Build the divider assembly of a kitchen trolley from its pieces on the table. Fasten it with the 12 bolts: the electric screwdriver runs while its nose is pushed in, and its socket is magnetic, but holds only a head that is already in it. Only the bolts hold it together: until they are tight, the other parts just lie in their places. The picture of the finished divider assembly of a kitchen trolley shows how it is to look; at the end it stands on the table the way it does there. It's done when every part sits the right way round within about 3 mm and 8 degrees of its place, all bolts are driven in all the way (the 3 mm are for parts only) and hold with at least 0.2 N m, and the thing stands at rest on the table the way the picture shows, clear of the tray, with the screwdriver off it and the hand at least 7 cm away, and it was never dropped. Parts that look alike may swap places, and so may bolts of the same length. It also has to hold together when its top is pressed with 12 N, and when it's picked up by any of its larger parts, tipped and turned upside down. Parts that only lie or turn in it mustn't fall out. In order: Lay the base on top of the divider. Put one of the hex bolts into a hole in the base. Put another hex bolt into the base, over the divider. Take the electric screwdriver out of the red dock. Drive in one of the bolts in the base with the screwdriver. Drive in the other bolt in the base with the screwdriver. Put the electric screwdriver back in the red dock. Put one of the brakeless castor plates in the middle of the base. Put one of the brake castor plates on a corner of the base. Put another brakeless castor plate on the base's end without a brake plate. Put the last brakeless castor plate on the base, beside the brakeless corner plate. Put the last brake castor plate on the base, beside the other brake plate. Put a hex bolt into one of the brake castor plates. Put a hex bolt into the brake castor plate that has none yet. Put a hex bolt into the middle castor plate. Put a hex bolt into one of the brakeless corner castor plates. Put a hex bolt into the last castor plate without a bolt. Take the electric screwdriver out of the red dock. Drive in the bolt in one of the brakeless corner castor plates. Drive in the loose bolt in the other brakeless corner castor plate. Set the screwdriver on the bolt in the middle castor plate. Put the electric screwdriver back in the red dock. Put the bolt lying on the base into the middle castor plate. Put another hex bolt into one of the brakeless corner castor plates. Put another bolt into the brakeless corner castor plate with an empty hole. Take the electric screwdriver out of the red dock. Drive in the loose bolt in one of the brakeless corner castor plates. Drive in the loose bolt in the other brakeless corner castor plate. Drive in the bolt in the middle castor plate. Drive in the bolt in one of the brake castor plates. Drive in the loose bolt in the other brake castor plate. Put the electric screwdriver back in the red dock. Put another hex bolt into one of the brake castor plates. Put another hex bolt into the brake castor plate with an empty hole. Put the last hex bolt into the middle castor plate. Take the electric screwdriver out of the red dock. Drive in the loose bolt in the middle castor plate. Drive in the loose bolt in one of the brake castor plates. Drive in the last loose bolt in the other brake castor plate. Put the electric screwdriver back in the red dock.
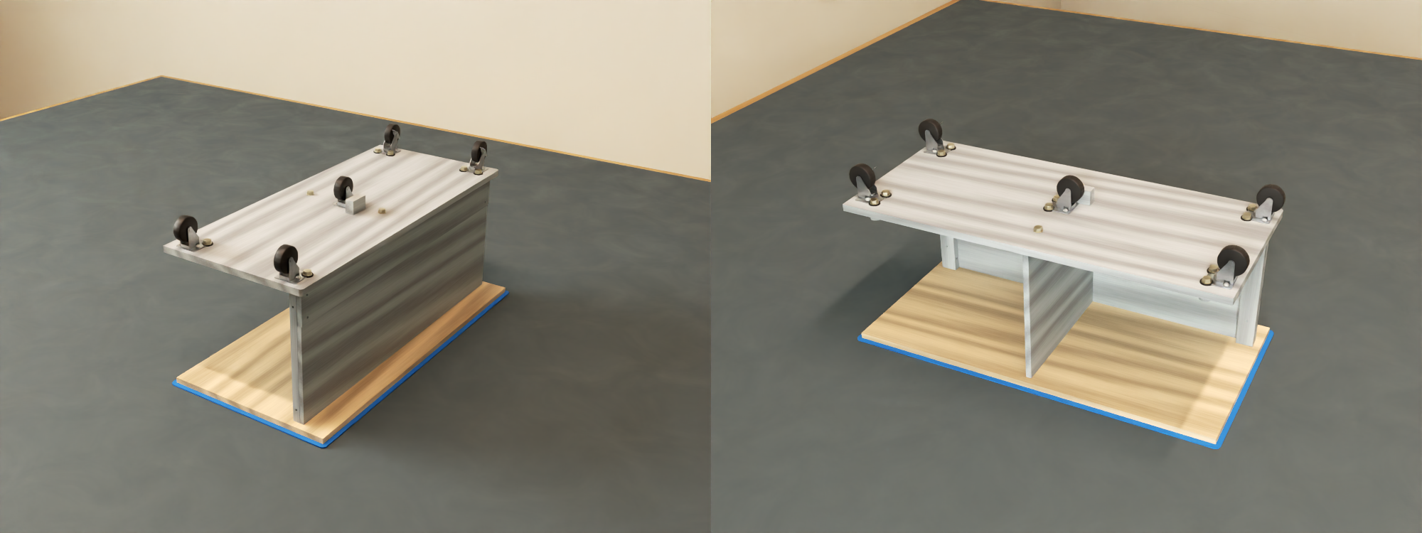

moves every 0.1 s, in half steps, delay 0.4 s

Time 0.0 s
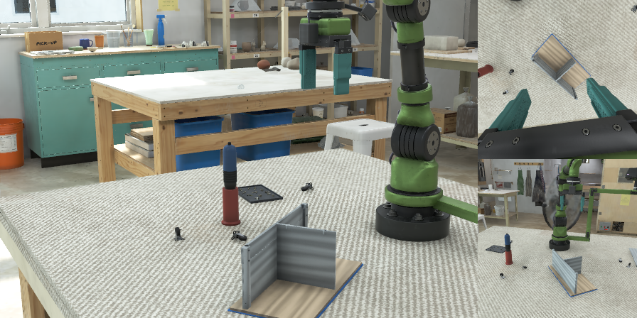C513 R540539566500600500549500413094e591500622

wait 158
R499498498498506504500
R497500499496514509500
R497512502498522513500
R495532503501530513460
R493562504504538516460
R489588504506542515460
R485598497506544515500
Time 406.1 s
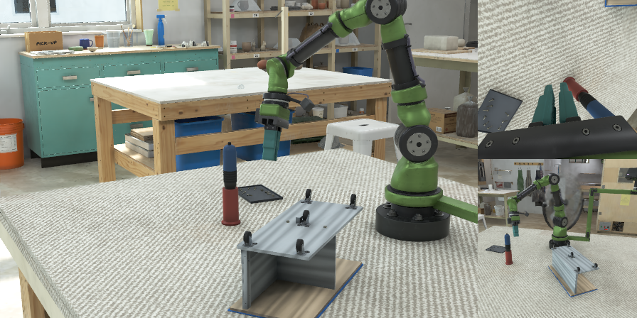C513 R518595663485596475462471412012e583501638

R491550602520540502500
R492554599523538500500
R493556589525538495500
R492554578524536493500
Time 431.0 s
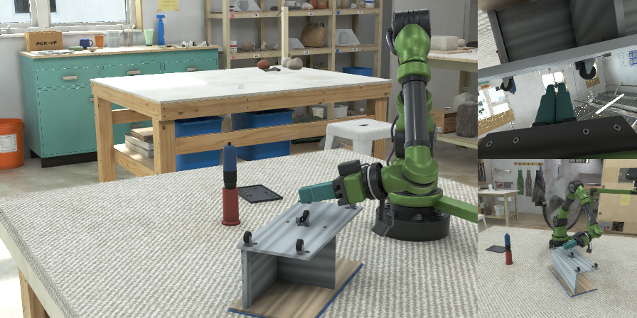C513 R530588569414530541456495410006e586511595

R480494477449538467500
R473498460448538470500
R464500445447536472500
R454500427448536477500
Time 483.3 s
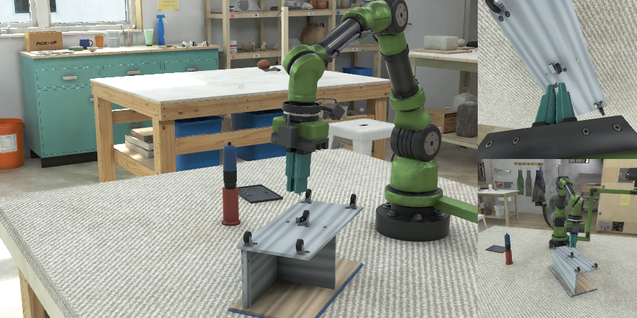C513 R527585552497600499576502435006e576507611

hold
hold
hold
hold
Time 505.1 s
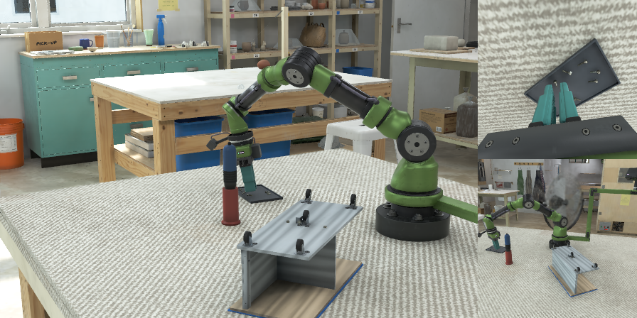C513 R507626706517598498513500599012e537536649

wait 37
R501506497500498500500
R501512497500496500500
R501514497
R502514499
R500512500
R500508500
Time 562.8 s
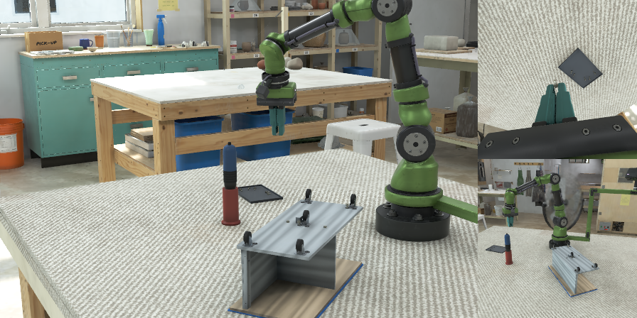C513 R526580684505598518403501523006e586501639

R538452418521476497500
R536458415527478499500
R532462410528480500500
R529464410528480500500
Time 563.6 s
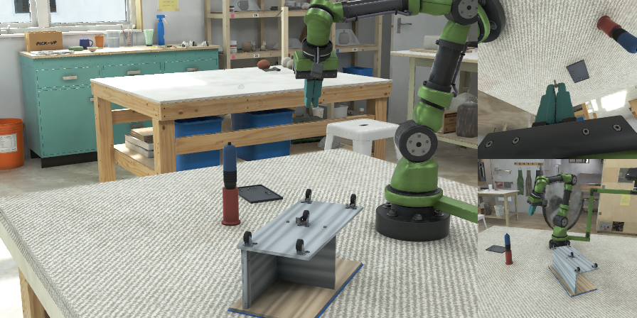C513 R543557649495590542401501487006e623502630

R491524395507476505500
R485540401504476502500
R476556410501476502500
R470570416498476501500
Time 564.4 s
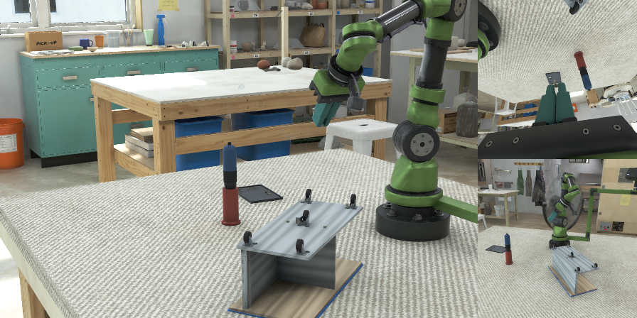C513 R542563606473579555410500456006e613500630

R472576451495482496500
R477566460495484499500
R481552471496488498500
R485540478496492498500
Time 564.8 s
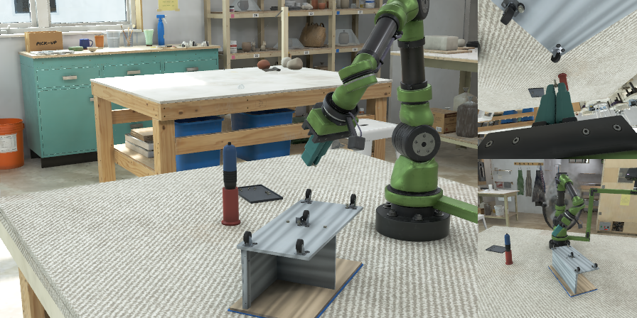C513 R535581592465581547419500441006e592500626

R490526487497494499500
R496516498
R500510500500500500500
R500506500
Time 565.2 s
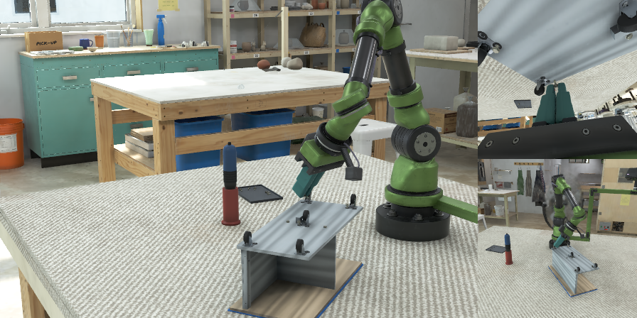C513 R531594584462583542426500433006e577504621

hold
R500502500500500500514
R500502500500500500506
hold
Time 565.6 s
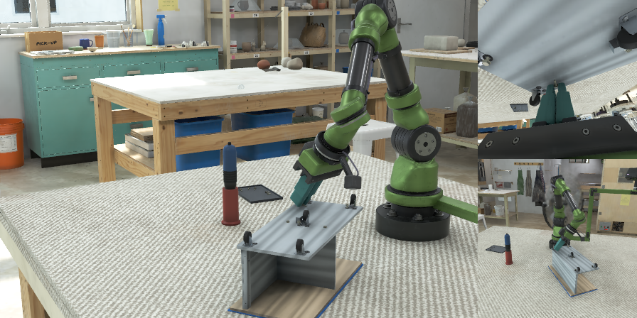C513 R530597583462583541427500431006e574505620

hold
hold
hold
hold
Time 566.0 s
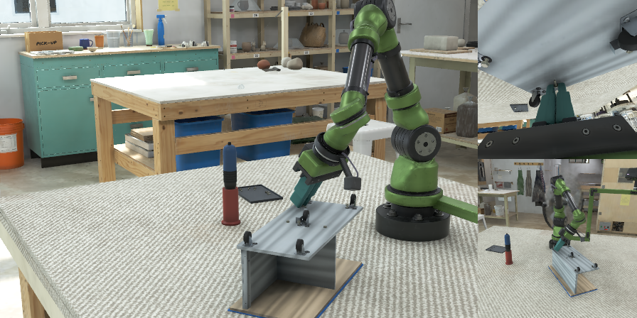C513 R530598583462583541427500431013e573505620

hold
hold
hold
hold
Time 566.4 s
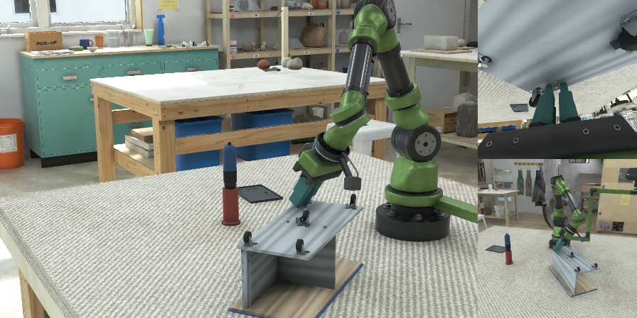C513 R530598583462583541427500432012e573505620

hold
hold
hold
hold
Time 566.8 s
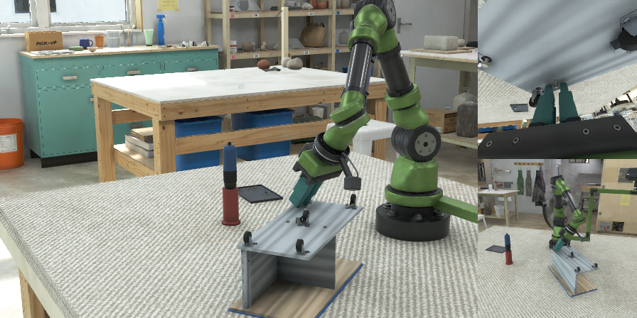C513 R530598583462583541427500432012e573505620

hold
hold
hold
hold
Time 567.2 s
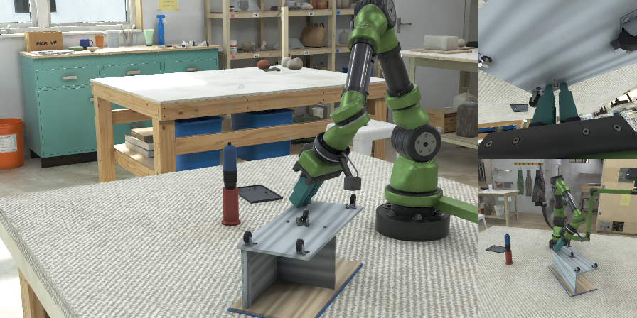C513 R530598583462583541427500432012e573505620

hold
hold
hold
hold
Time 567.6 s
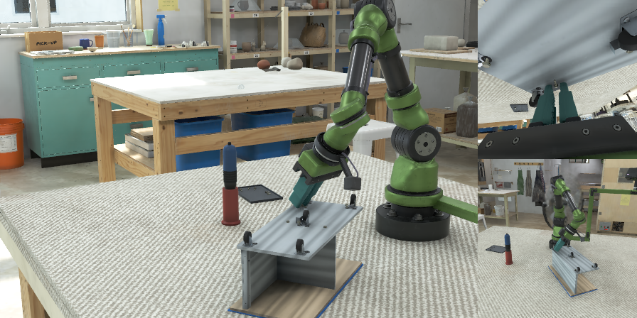C513 R530598583462583541427500432012e573505620

hold
hold
hold
hold
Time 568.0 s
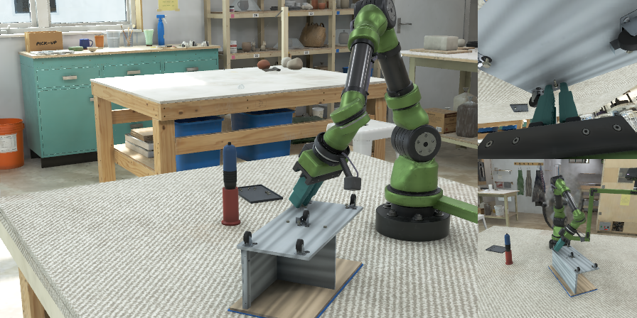C513 R530598583462583541427500432012e573505620

hold
hold
hold
hold
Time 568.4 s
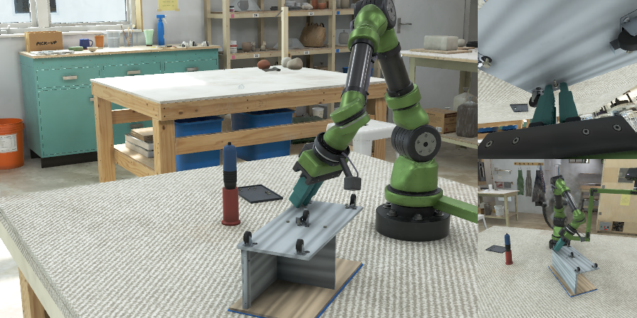C513 R530598583462583541427500432012e573505620

hold
hold
hold
hold
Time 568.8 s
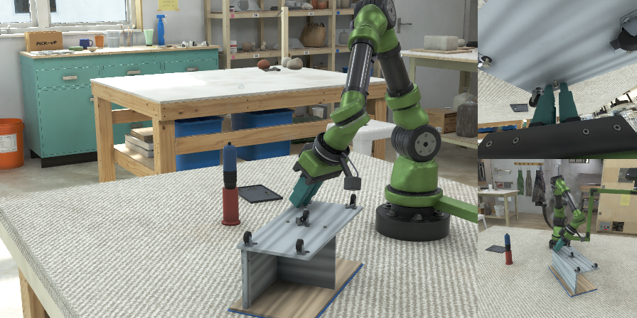C513 R530598583462583541427500432012e573505620

hold
hold
hold
hold
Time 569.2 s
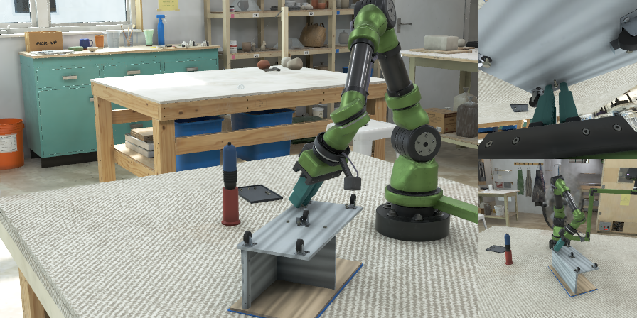C513 R530598583462583541427500432012e573505620

hold
hold
hold
R500498500499500498500
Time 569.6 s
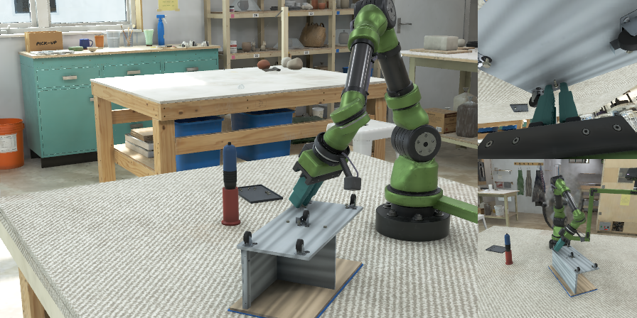C513 R530598583462583541427500432012e573505620

R502498499494500494500
R502496496486500487500
R504498495474500475500
R506500494463500464500e516490544
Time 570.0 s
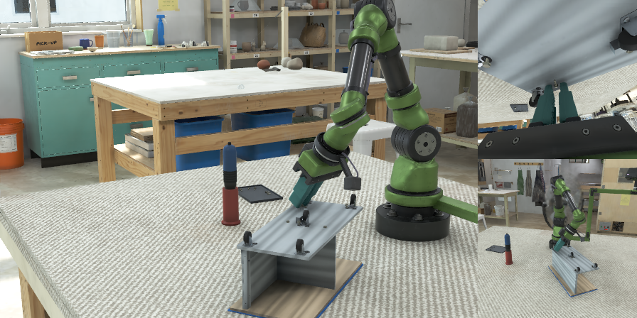C513 R530598583462583541427500432012e573505620

R506504494454502455500
R506504494448502449500
R505498493444500447500e471510558
R505492493441500446500e455520563
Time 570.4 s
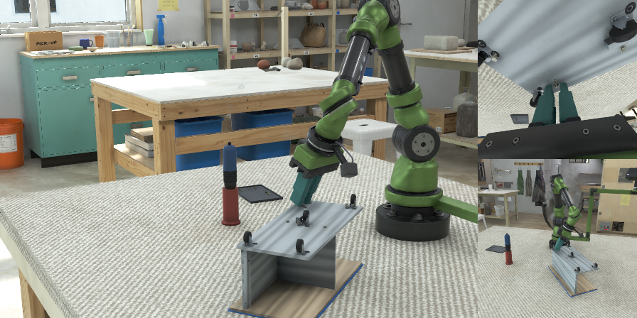C513 R531597582474593528427500431012e576504624

R504490495441500446500e449526552
R505492497443500445500e442532540
R503494498443500445500e431542533
R502496496445500448500e425554534
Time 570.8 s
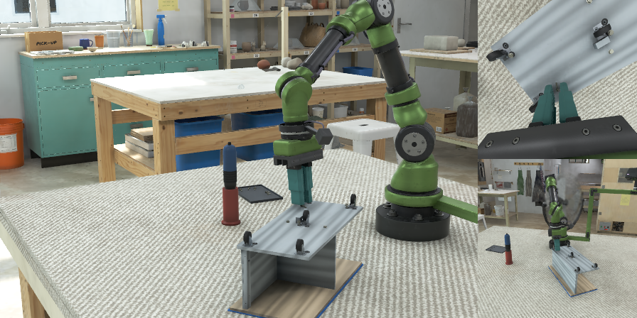C513 R532597581512599488427501432012e574504635

R501500497451500454500e428558532
R500502500459500461500
R500504500472500475500
R500504500483500487500
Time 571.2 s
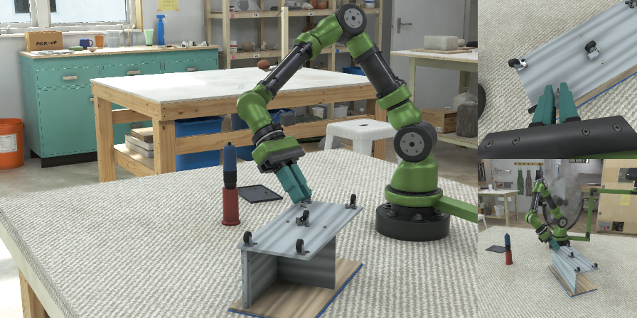C513 R532595580548571449427501432012e562511645

R500504500493500492500
hold
R502502499
hold
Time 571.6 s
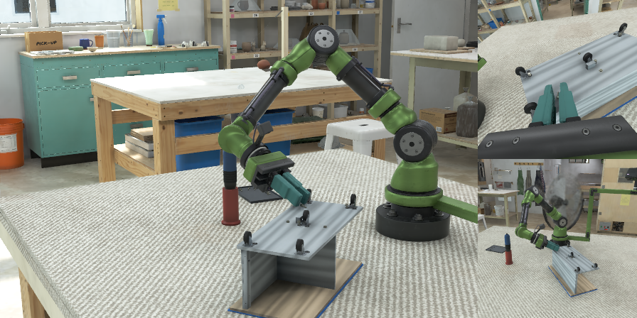C513 R532596580562541433426500432012e548523652

hold
hold
R500500500500500500488
hold
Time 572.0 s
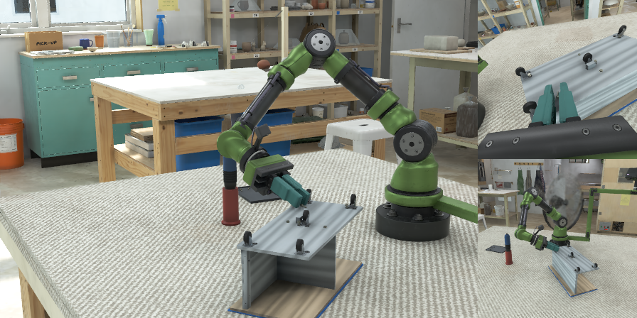C513 R532596580563539432426500432012e546525653

hold
hold
hold
hold
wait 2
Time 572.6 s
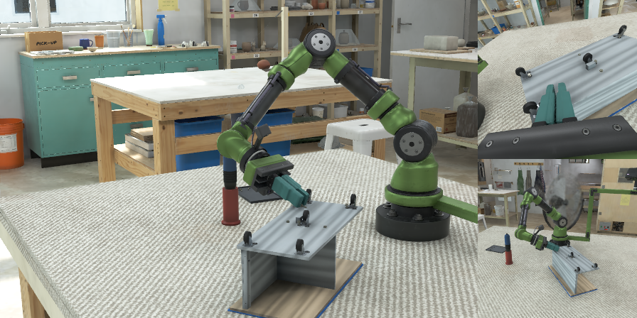C513 R532596580563539432426500432006e546525653

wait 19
R500498500
R500494500
R501488502e507488492
R500484500504500502500
R500480493516500507500e528464464
R503474489530498513500
R506466487543498519500
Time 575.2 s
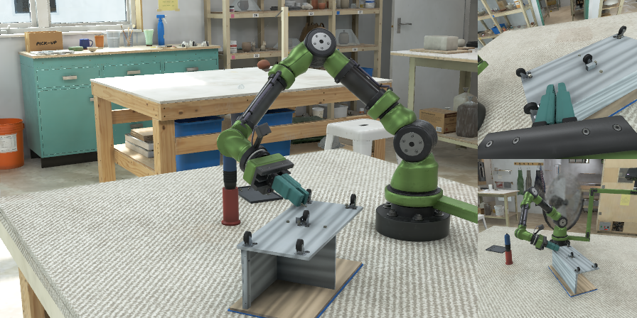C513 R532595580563539432426500432006e547525653

R510462490552498523500
R521462497559498526500
R535468505559500531500
R549482518556502537500
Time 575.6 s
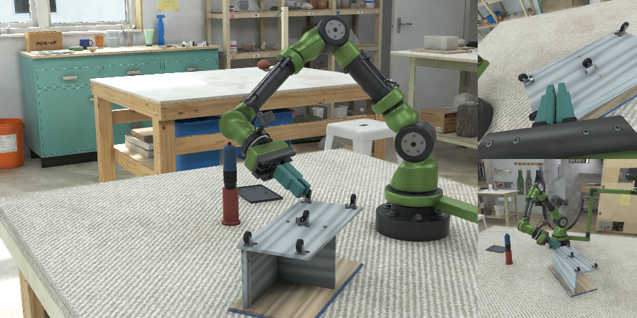C513 R533590579560554441427507432006e553517646

R548492523550506543500
R521492516540514551500
R491496508532518551500
R473514506525518543500
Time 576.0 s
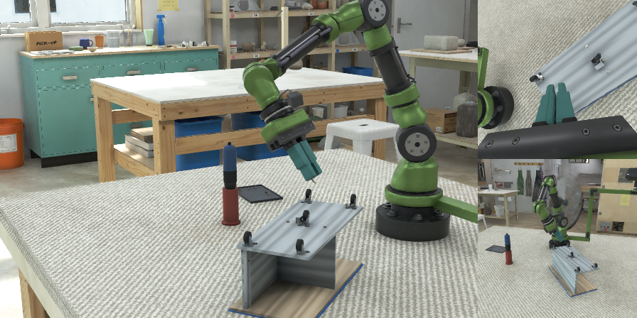C513 R539583579544585472424519438006e571505634

R470530508517516534500
R478542510513512523500
R486544512510508513500
R493534511507506508500
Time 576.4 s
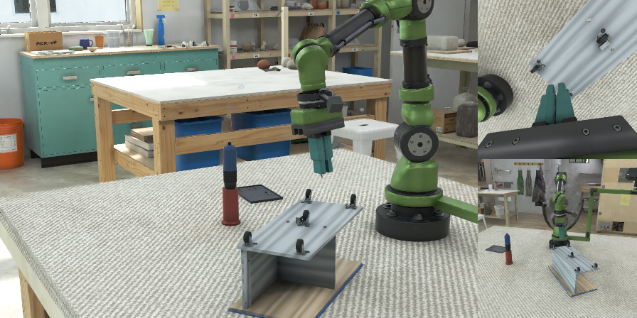C513 R542582582508600497413506451006e594499629

R496520509
R500510504501502502500
hold
R500500500
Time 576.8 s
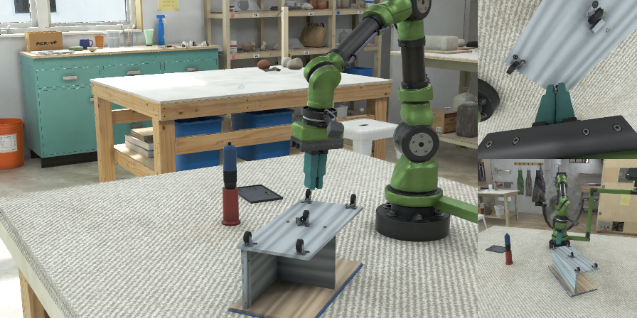C513 R537591584493600507409496458006e593500628

hold
hold
hold
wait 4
R500504500
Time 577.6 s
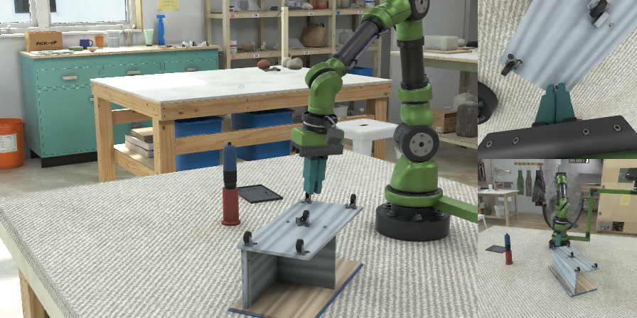C513 R537593585492599508409496460006e592500628

R500512500
R498516501
R499514503
R500510500
R500506500
R500504500
R500504500
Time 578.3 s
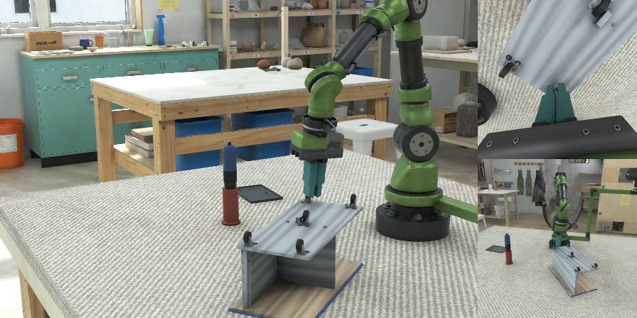C513 R537595585492599508409496460006e590500628

hold
R500502500
R500502500
R500504500
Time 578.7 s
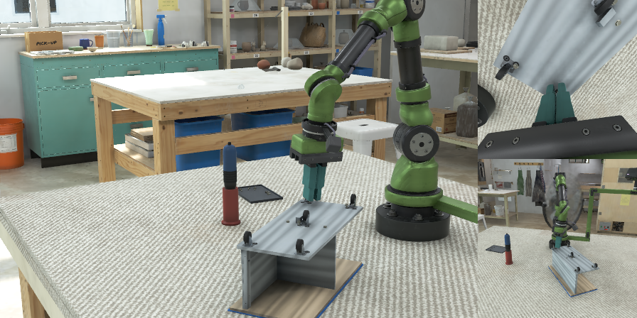C513 R537597585492599508409496460006e589500628

hold
R500502500
hold
hold
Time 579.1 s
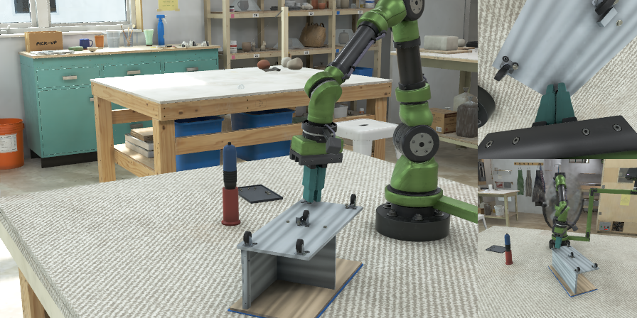C513 R537597585492599508409496460006e589500628

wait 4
R502502499
hold
R502504499
hold
R500504500
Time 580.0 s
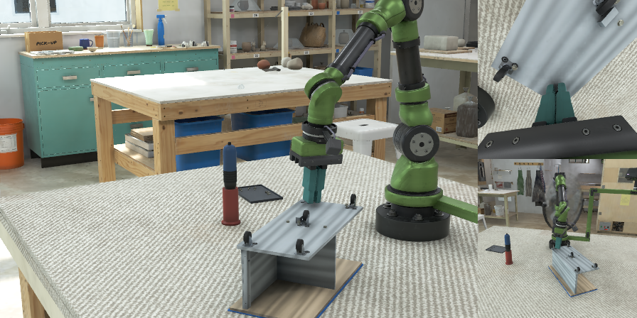C513 R537598585492599508409496460006e589500628

hold
R500504500
hold
hold
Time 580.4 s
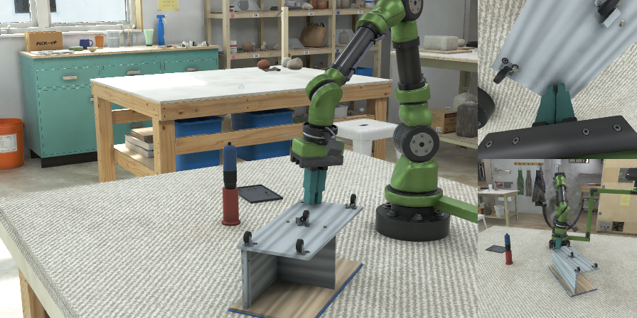C513 R537599585492599508409496460006e588500628

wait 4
R499504503
R500502504
R498502504
hold
R498502501
R499502498
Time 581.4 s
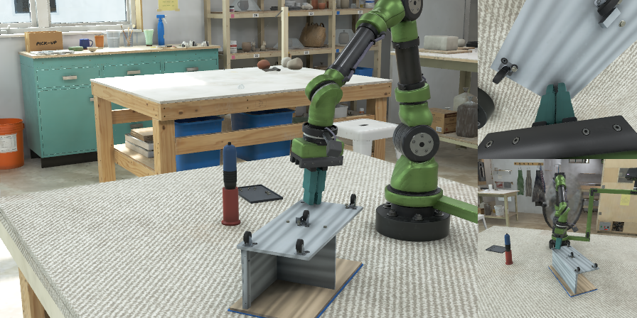C513 R537599585492599508409495460006e588500628

hold
R502502499
hold
R503502501
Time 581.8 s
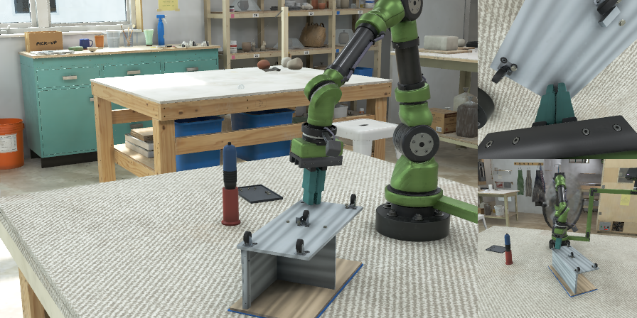C513 R537599585492599508409496460006e588500628

R502502503
hold
R499504503
R498504501
